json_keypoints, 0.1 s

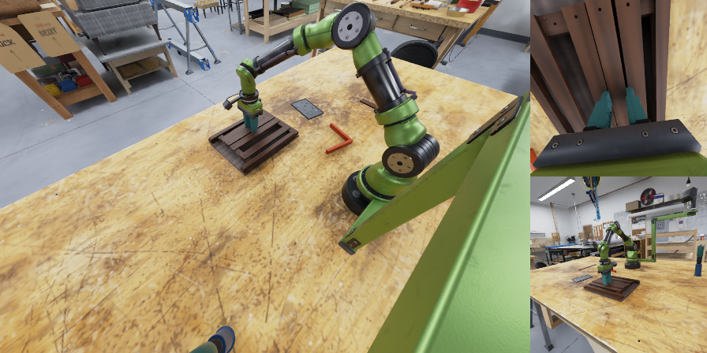R 507 78 44, 1 1 -100, 100 0 1, 28. Camera 32 450 536, 41 -40 -82, -69 -72 0
{"arm": {"points": [505.9, 76.8, 163.8, 482.9, 77.5, 43.6, 531.1, 77.6, 44.0]}}

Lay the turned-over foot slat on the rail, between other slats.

{"arm": {"points": [506.6, 76.1, 164.8, 476.1, 76.9, 44.5, 539.3, 76.9, 45.1]}}
